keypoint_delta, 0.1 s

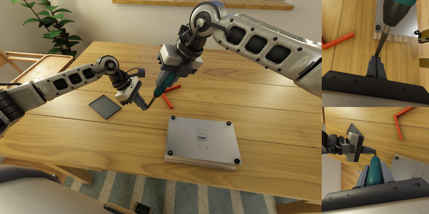R 12 292 348, -41 90 12, 88 36 31, 31. L -69 438 369, 51 85 -14, -26 0 -97, 2. Base. Head 18 50. Camera 546, 0 77 64, 100 0 0

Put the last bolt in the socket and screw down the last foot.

R500499500509504503491496497 L500500500496500486504500514 B500500500 E500500
